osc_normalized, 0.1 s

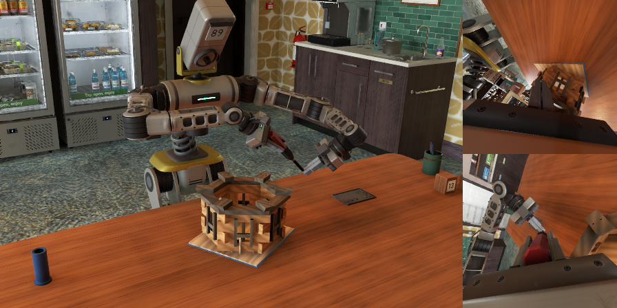R 457 89 300, 19 80 -57, 56 -57 -61, 30. L 446 220 176, -43 -61 -67, 90 -27 -34, 0. Base. Camera 1688 -857 827, -80 49 -34, 52 85 1

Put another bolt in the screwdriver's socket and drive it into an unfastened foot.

[0.000, 0.000, 0.000, 0.000, 0.000, 0.000, 1.00, 0.000, 0.000, 0.000, 0.000, 0.000, 0.000, 1.00, 0.000, 0.000, 0.000]
